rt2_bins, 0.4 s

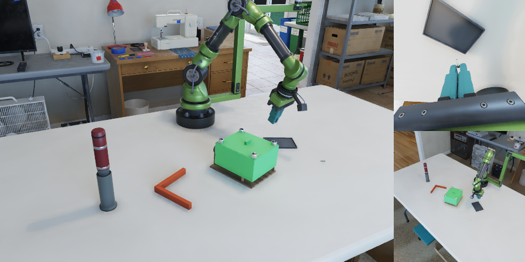R 290 186 94, -36 -1 -93, 24 -97 -9, 6. Camera 1163 -548 581, -81 39 -44, 43 90 1

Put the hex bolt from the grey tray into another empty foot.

0 113 109 157 137 172 60 255
